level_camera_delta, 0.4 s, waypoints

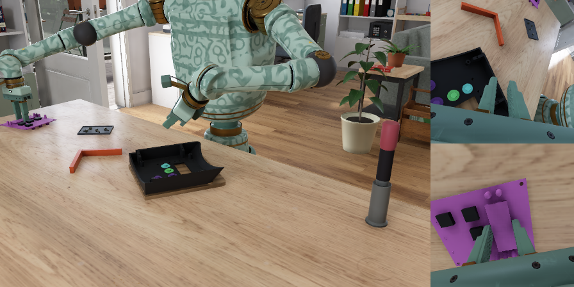R -731 504 1552, 6 100 -4, -85 7 53, 33. L -128 377 1128, -56 66 51, 31 -40 86, 18. Base. Camera 1284, 0 37 93, 100 0 0

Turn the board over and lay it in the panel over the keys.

R500500500500500500467 L499482521522496517500 B500500500
